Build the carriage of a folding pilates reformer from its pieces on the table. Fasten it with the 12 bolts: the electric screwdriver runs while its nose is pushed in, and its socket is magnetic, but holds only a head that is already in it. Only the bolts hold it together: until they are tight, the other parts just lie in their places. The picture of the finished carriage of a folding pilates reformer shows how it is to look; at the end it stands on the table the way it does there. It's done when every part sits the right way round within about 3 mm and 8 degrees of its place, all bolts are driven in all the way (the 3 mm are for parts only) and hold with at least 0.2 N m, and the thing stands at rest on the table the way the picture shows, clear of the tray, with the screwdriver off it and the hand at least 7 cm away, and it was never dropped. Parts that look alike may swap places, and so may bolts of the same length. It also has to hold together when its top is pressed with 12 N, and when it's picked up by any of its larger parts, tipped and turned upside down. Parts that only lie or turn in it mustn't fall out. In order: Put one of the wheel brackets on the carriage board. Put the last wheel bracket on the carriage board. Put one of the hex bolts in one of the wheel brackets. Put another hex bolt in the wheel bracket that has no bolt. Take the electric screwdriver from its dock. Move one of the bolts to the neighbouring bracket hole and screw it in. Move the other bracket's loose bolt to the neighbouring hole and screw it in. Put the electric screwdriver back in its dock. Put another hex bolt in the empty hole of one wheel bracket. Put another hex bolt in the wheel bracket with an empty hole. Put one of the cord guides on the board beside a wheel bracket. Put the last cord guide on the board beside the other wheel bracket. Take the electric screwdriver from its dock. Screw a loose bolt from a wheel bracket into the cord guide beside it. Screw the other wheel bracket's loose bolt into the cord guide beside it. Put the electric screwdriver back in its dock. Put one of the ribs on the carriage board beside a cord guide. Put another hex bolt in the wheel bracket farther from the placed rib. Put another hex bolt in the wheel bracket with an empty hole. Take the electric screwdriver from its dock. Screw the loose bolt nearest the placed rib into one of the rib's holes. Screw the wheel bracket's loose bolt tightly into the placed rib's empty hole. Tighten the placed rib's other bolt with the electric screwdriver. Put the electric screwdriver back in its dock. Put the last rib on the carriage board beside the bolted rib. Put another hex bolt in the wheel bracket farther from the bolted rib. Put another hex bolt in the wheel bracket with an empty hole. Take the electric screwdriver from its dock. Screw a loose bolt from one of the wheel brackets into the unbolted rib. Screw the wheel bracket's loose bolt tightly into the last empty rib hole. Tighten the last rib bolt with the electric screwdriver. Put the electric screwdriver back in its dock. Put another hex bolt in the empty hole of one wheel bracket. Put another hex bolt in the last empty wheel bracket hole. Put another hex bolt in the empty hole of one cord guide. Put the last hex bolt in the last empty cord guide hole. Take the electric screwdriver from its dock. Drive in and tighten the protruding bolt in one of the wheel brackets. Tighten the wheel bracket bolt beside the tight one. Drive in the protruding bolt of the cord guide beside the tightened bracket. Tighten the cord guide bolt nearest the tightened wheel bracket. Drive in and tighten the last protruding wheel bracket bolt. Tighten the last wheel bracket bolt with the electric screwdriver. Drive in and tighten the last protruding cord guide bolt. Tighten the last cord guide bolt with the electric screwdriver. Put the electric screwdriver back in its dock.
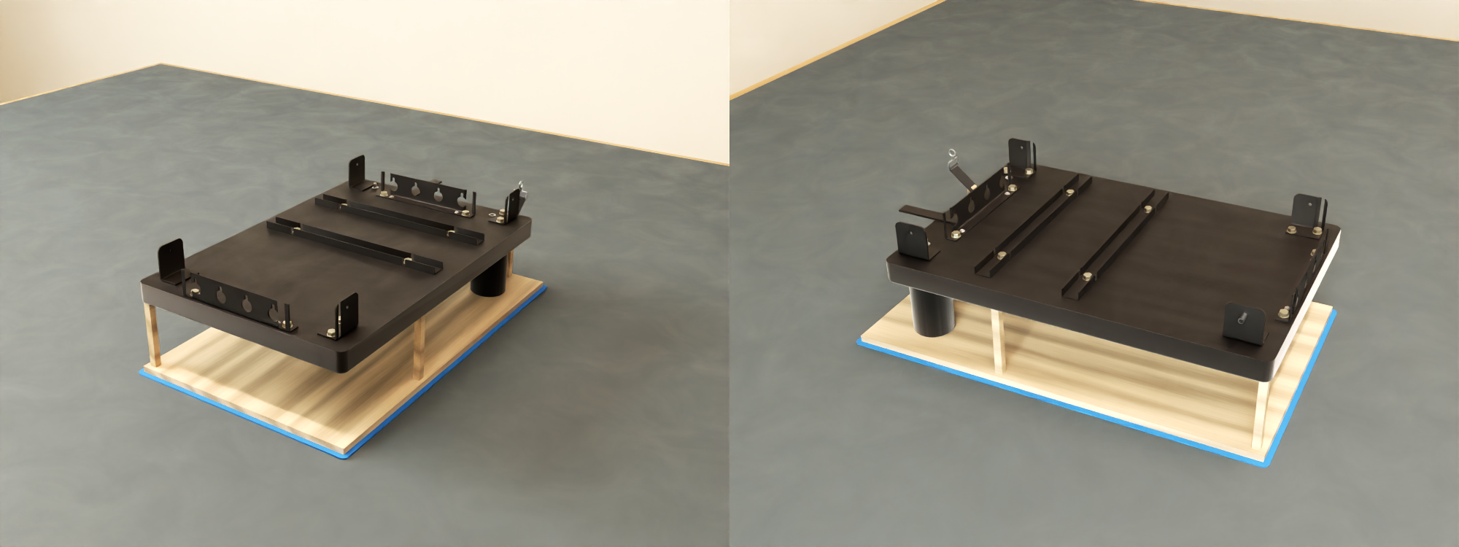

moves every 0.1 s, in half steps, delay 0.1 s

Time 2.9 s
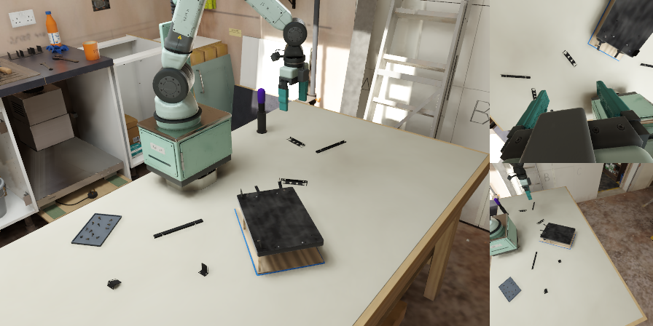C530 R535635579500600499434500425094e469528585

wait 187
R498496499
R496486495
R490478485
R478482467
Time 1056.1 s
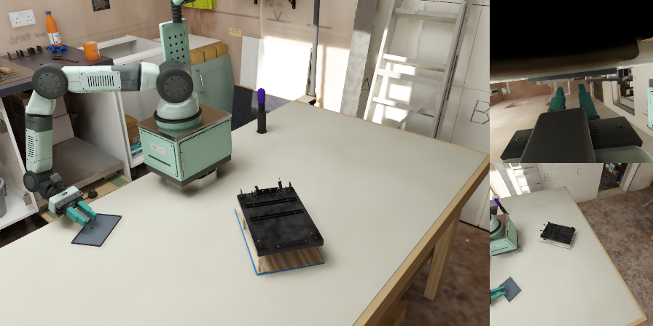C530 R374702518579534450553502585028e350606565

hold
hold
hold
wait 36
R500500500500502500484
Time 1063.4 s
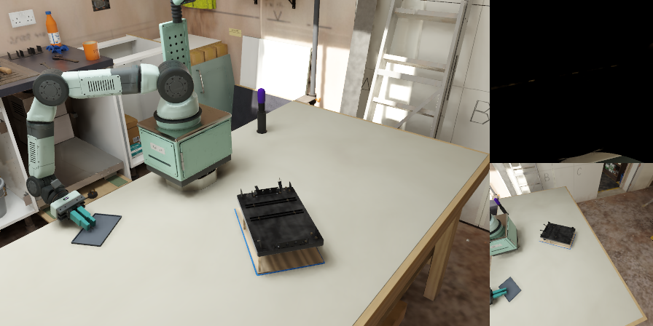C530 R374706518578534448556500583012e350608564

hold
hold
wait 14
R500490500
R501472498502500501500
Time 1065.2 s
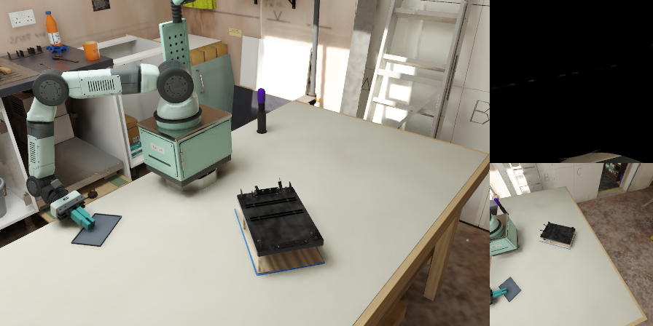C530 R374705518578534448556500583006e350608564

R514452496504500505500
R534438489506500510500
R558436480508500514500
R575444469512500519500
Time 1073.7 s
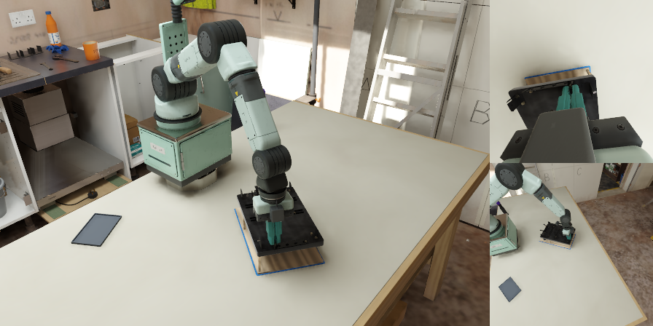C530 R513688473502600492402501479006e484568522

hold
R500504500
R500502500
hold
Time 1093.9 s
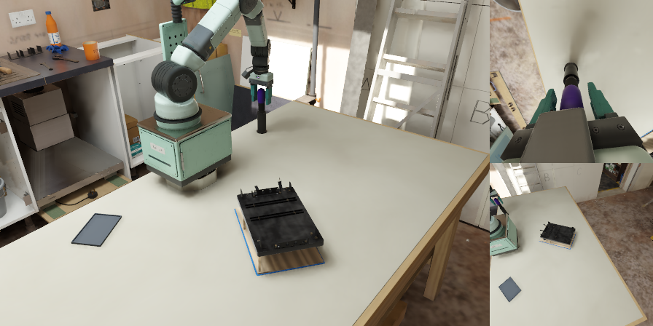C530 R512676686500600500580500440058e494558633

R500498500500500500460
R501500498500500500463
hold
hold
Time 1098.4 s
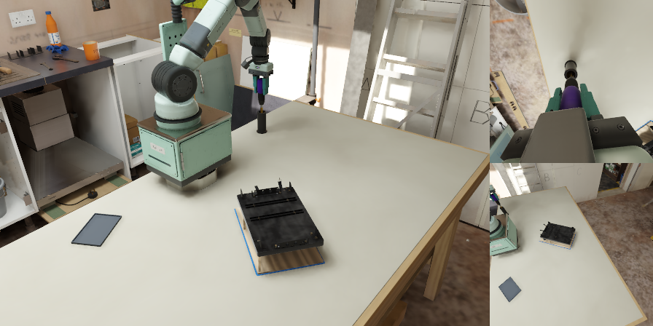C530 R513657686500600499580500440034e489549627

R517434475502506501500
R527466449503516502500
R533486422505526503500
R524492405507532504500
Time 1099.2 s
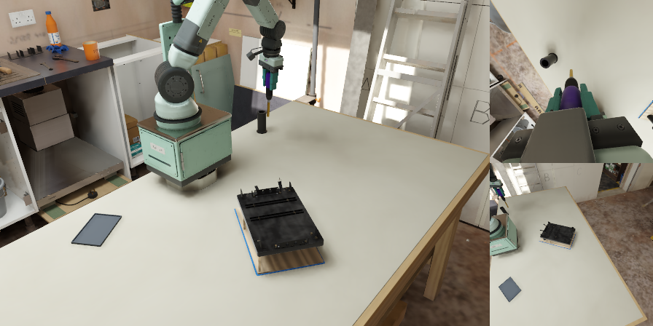C530 R521649652493599514546516412034e484536602

R512492394513552517500
R515494393511552518500
R514494395508554518500
R514494391503556518500
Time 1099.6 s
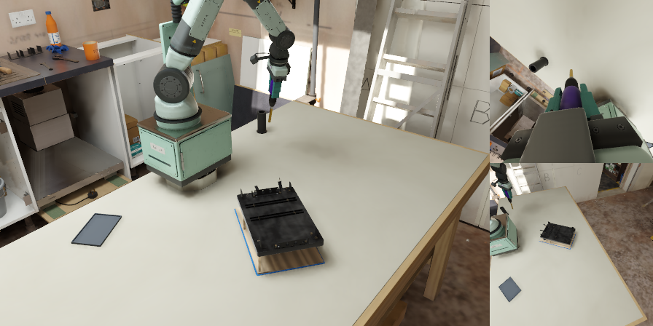C530 R524647629488596525506526404034e481533588

R512494394500554516500
R513494392497556514500
R510492390492558514500
R509492388487558511500
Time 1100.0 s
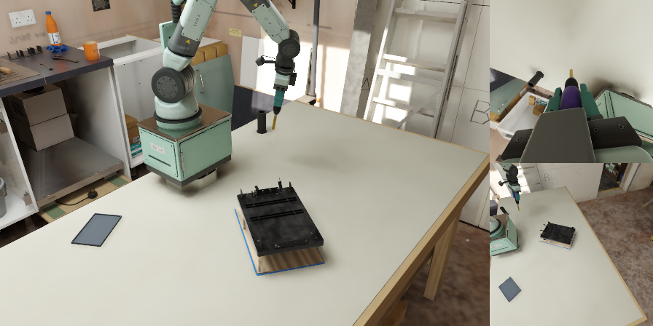C530 R526646609489596527469522408034e477532581

R506490388484554507500
R504488385481554505500
R499486384480554503500
R495484384479552500500
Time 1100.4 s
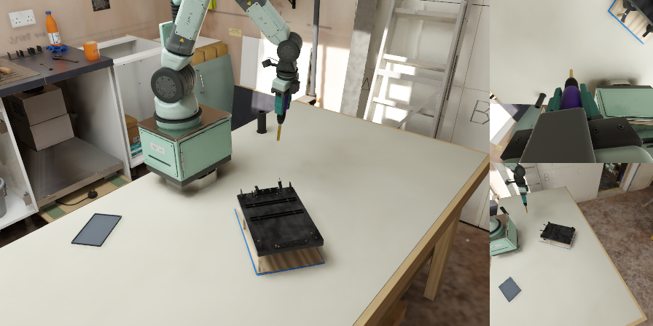C530 R527644585494598518434510425034e472530579

R489484386479550497500
R489488386480546495500
R490496388482542495500
R494506393487540495500
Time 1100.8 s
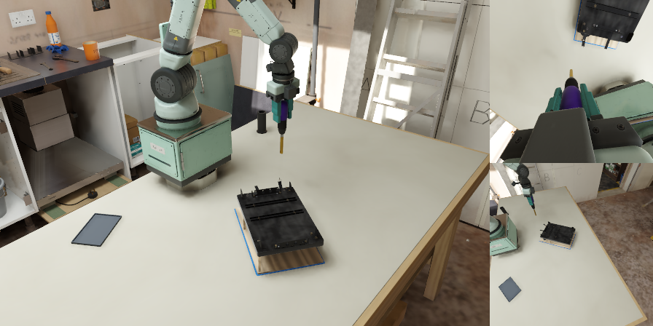C530 R525642562502600506413504451034e467528577

R497514404490534494500
R498518418493524496500
R501518434497518498500
R500518452498512499500
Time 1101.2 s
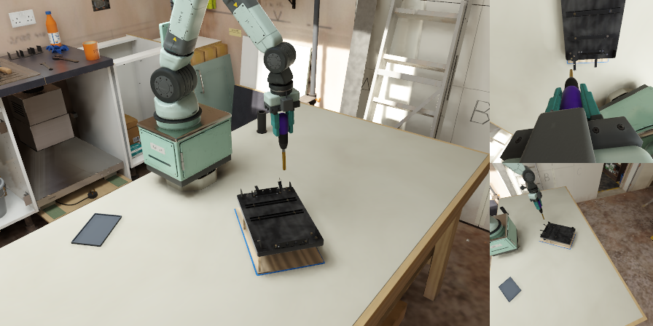C530 R524646543505600501405505470034e470530572

R500514468498508499500
R500506484
R500502496
hold
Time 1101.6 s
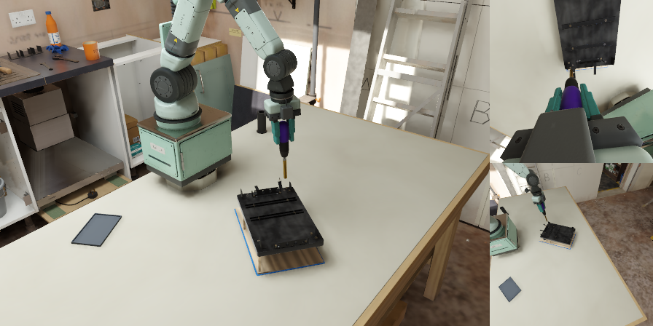C530 R524648540505600500404505472034e472531570

hold
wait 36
R502498501
R509502512492500507500
R518510524482500515500
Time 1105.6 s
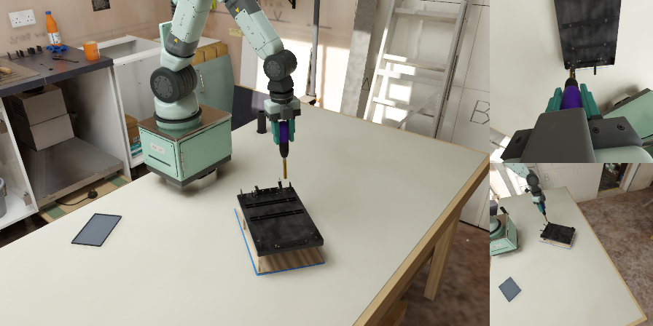C530 R525648540505600499404505472034e473531571

R524516530476502518500
R526520531476502518500
R525522528476502518500
R523524529477500517500
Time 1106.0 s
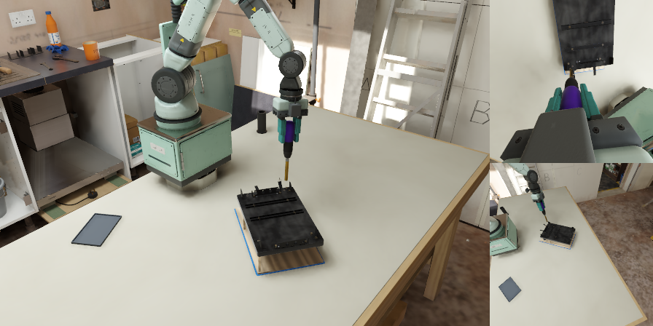C530 R530652547490598481404486475034e484535579

R517522519484500512500
R506516506
R501512498
R498508499
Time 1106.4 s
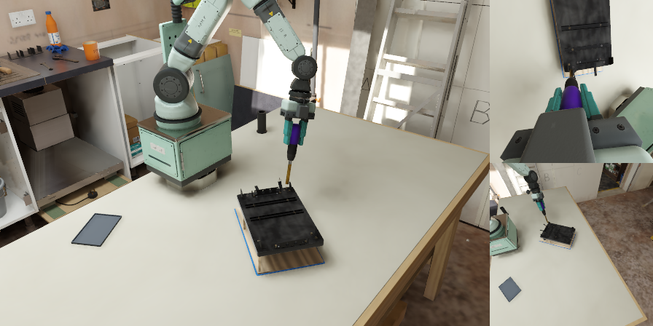C530 R532656549486595474405479476034e491539583

R498504499
hold
hold
hold
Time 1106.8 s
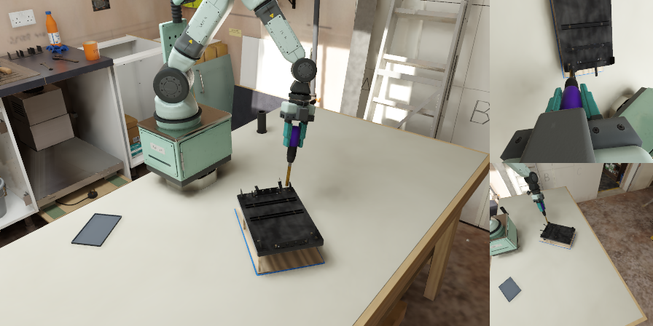C530 R532657549486596474405479476034e491539583

hold
hold
hold
hold
hold
hold
hold
hold
R501498498
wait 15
R500500500
R500502500
R498502499
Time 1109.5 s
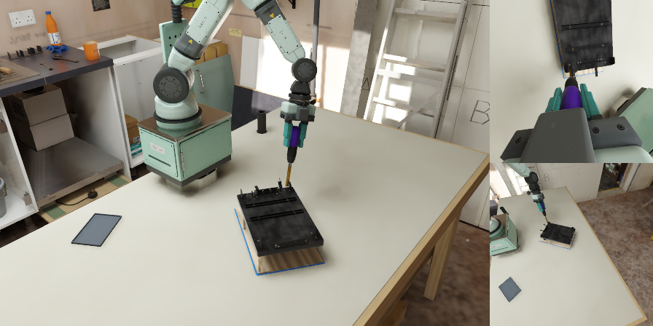C530 R532658549486596474405479476034e491539583

hold
R498500499
R500500500
hold
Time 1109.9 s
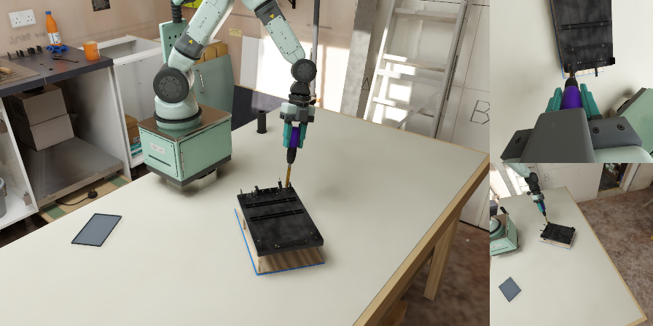C530 R532658549486596474405479476034e491539583

hold
hold
hold
Re505502512
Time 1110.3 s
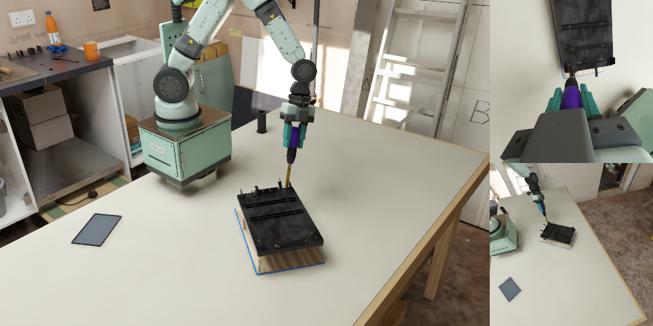C530 R532658549486596474405479476034e491539583

hold
R500500500
hold
hold
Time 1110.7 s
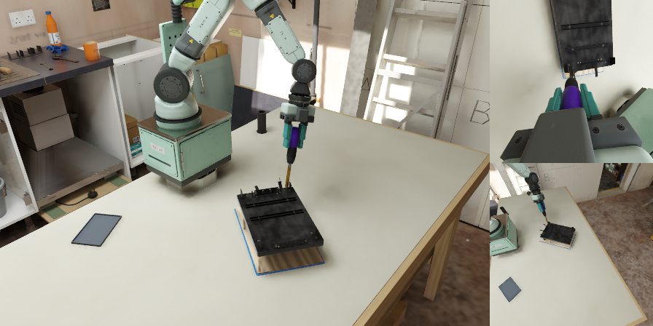C530 R532658549486596474405479476034e492540584

R500502500
hold
hold
hold
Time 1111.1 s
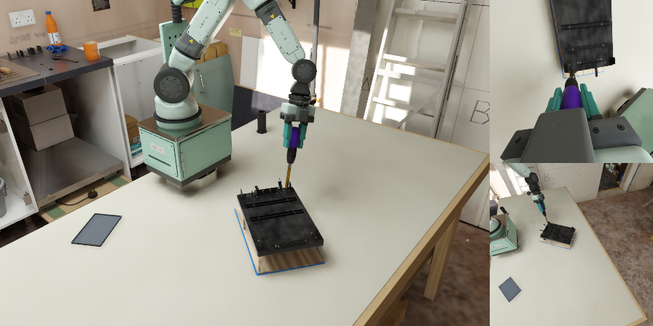C530 R532658549485595474405479476034e492540585

hold
hold
hold
R500500500
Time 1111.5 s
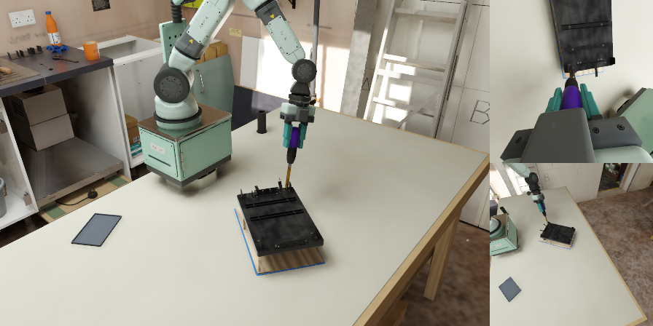C530 R532658549485595474405479476034e492540585

R500500500500496500500
R500500500502484504500
R500500500505470507500
R501500498506462510500
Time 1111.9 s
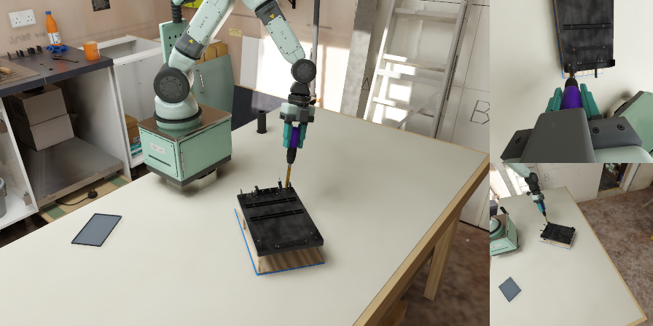C530 R532658549486595474409477465034e491540584

R500498500507460511500
R500498500506460510500
R500498500507462508500
R500498500506462510500
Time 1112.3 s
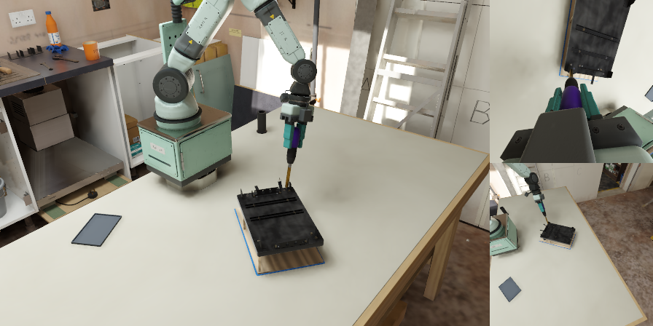C530 R532658548486596474427473437034e491539581

R500498500506462510500
R502498501506462510500
R500498500506462510500
R500498500506462510500
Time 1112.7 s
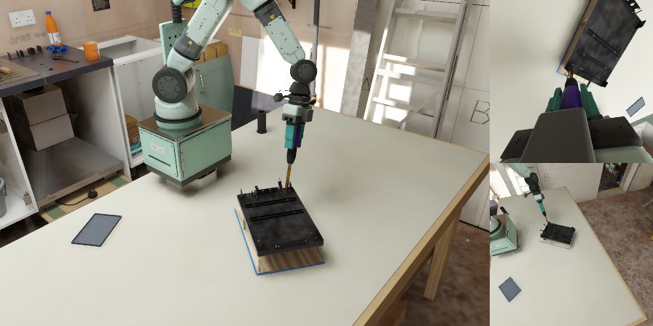C530 R532658549486596474447471421034e490539579

R500498500507464508500
R502500501504476505500
R500500500501492503500
R500500500
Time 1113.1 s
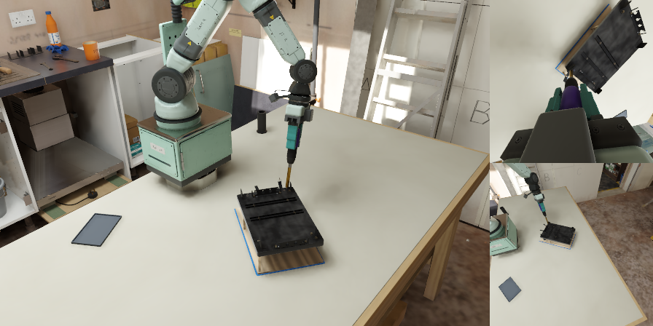C530 R532658549486596474463471412034e490539577

hold
hold
hold
hold
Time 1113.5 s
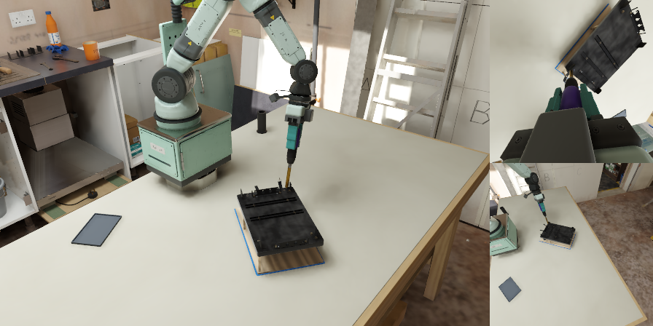C530 R532658548486596474462471412034e490539577

hold
hold
hold
hold
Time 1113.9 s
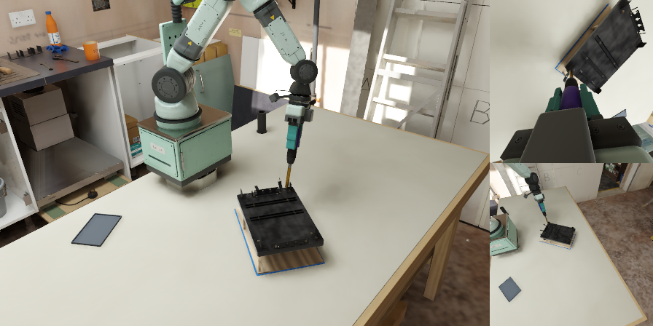C530 R532658548486596474462471412034e490539577

hold
hold
R498498499501500498500
R497496494506500497500
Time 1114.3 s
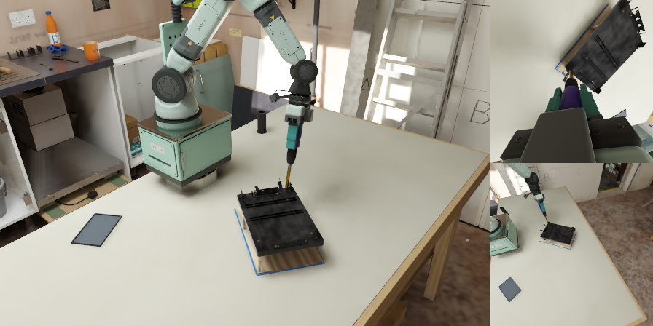C530 R532658548487596475462472412034e490539577

R494494487511500493500
R489494480517500491500
R483494477520500489500
R483494474521500487500
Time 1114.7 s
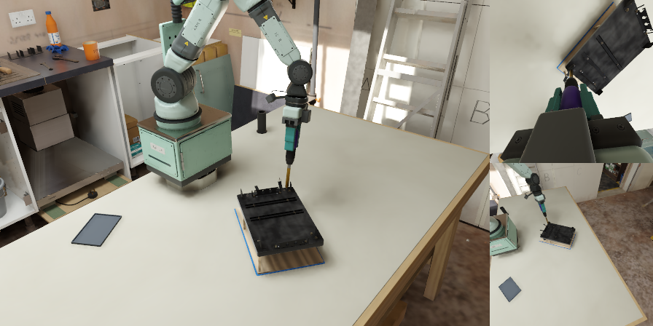C530 R529657544493599488461486409034e484537570

R483496474521500487500
R485498478518500489500
R489498482514500492500
hold
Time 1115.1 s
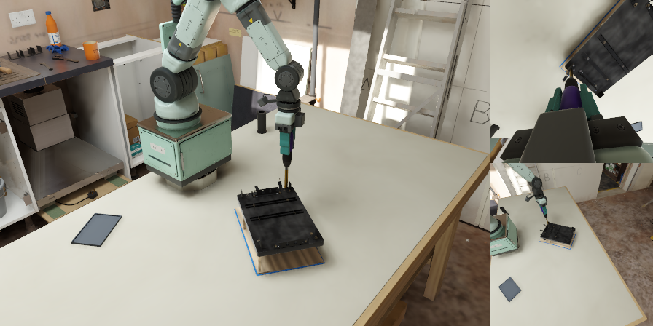C530 R527657540500600500460500408034e478536562

R499500497
hold
hold
hold
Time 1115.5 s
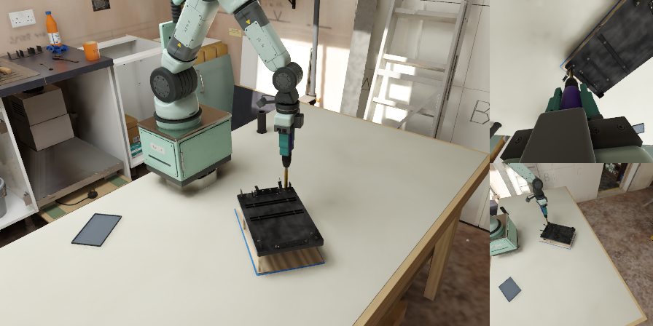C530 R527657540500600499460500408034e478536561

hold
hold
hold
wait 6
R500502500
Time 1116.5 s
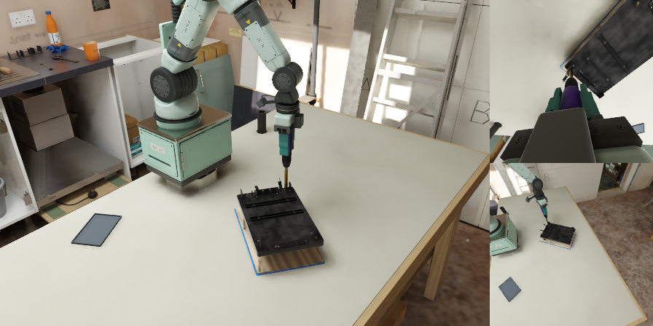C530 R527657540500600499460500408034e478536561

R500504500
R500506500
R500508500
R500508500
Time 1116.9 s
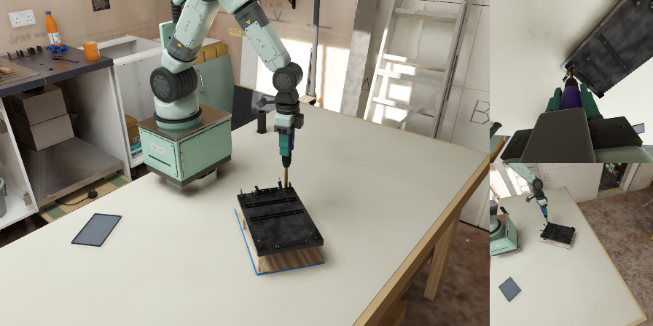C530 R527657540500600500460500408034e478536561

hold
hold
R500506500
hold
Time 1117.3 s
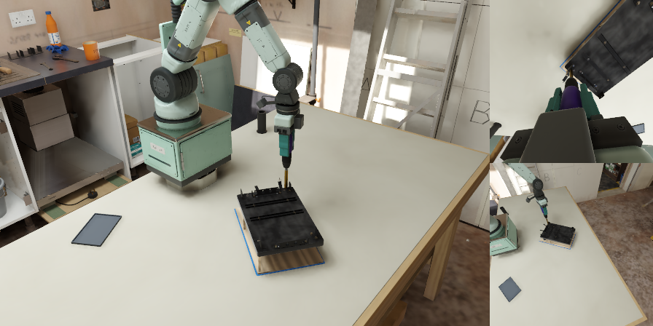C530 R527657540500600500460500408034e479536561

hold
hold
hold
R500508500
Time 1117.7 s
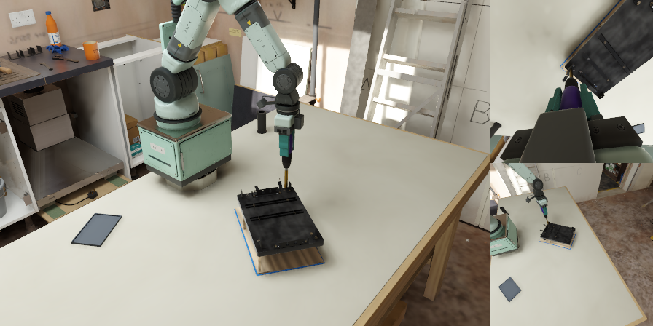C530 R527658540500600500460500408034e479536561

hold
hold
hold
hold
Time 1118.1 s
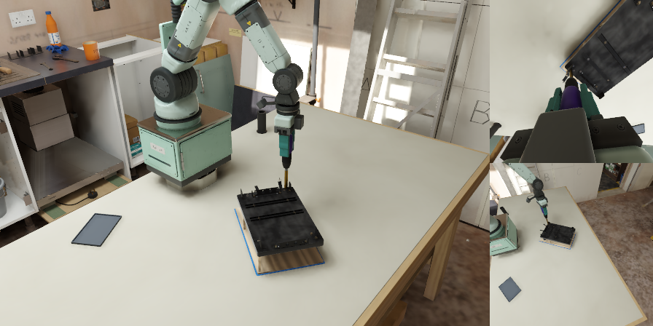C530 R527658540500600500460500408034e479537561

hold
hold
hold
R499508502
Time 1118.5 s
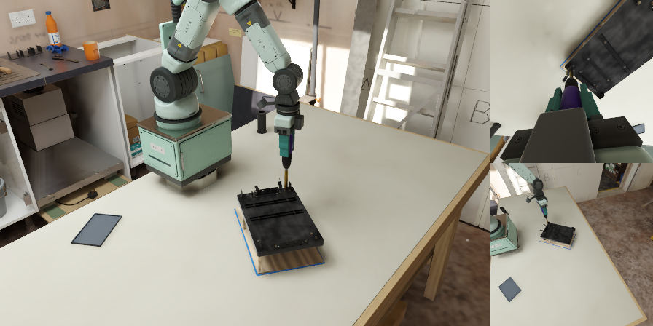C530 R527658540500600500460500408034e479537561

hold
hold
R500506500
hold
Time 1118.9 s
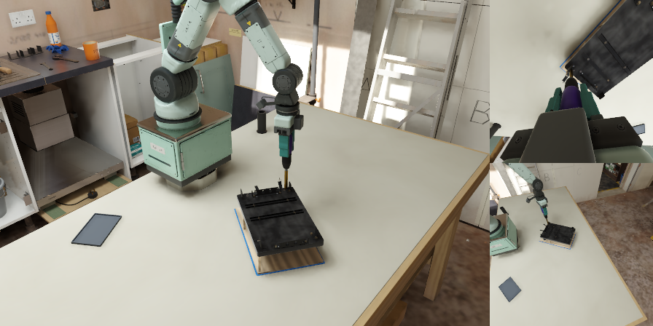C530 R527658540500600499460500408034e479537561

hold
hold
hold
R500508500
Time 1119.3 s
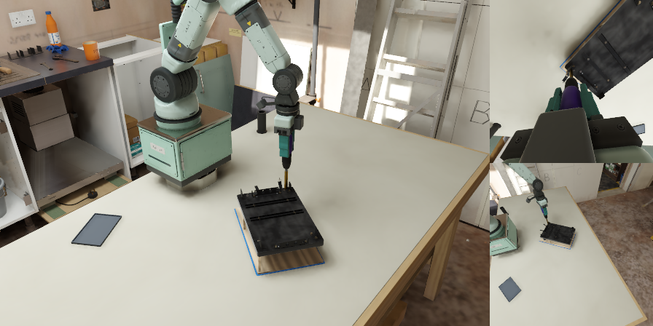C530 R527658540500600499460500408034e479537561

hold
hold
hold
hold
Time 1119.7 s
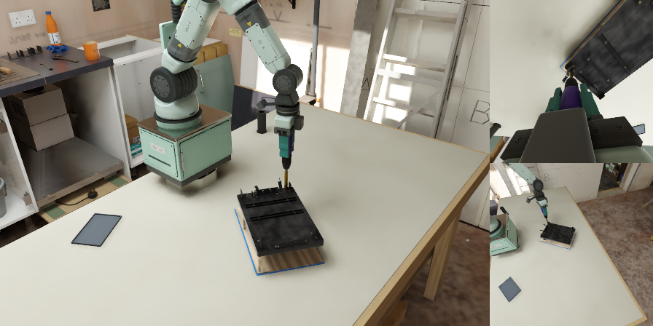C530 R527658540500600499461500408034e479537561

hold
hold
hold
hold
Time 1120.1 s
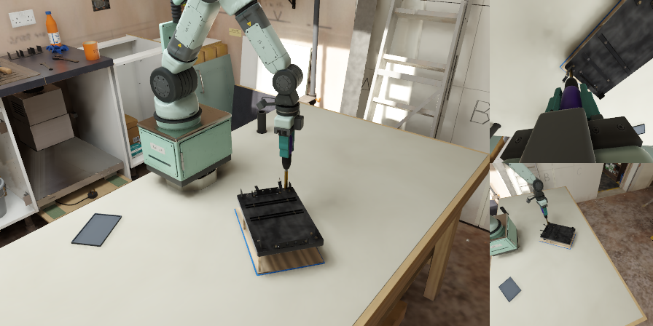C530 R527658540500600500460500408034e479537561

hold
hold
Re507502504
hold
hold
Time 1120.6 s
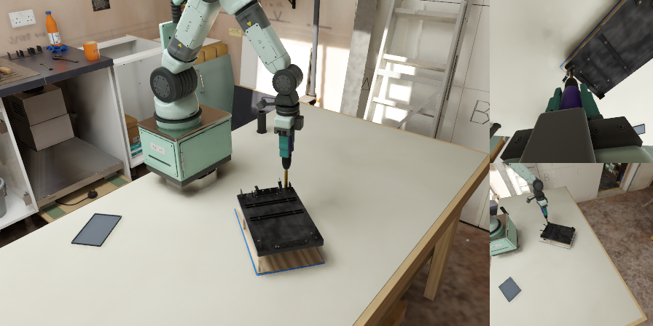C530 R527658540500600500460500408034e479537562

hold
hold
R500502500
R500488500
R500472500
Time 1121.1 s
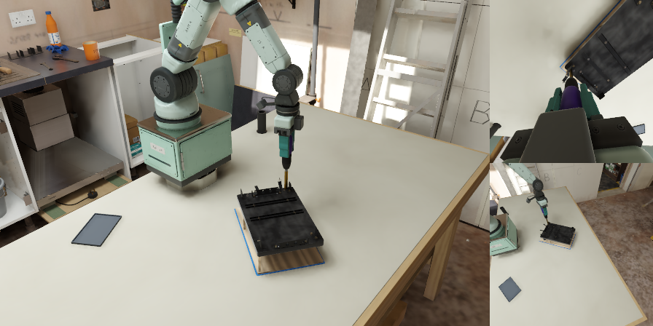C530 R527657540500600500460500408034e479536562

R501460494
R504458484
R509466480
R511474481
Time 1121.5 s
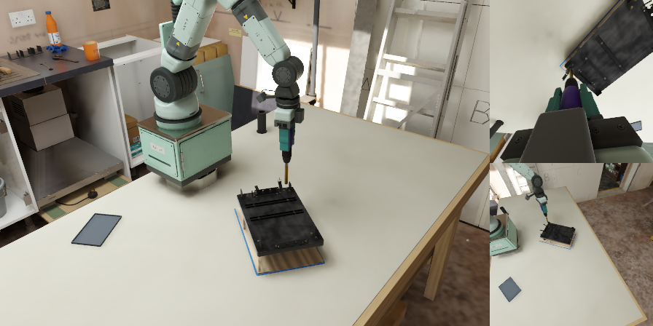C530 R527651538500600499460500408034e475534563

R506486490
hold
hold
hold
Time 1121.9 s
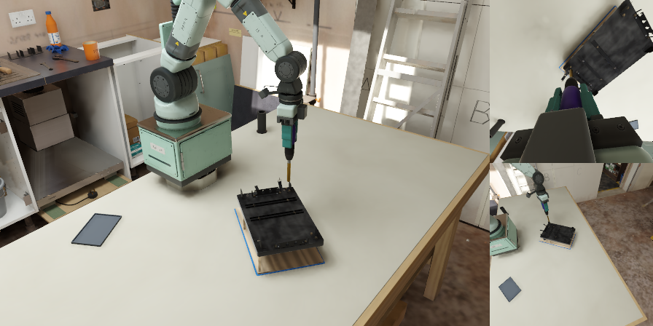C530 R528648536500600499460500408034e475534563

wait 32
R500504500
R500514500
R500524500
R500528500
